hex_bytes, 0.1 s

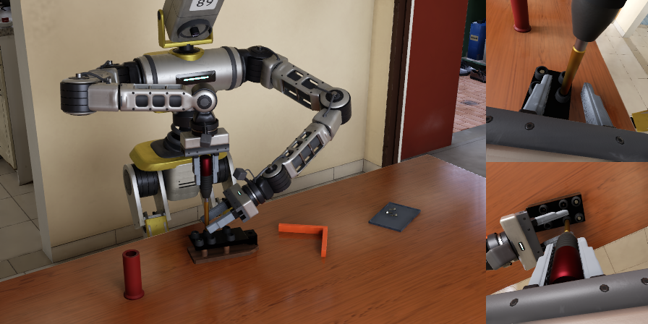R -95 710 1595, 0 100 0, -95 0 -31, 32. L -90 838 1601, -84 47 -28, -32 0 95, 44. Base. Camera 916, 0 39 92, 100 0 0

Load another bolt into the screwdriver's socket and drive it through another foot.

80380080F800800800CDB8008008008008008009A3800800800
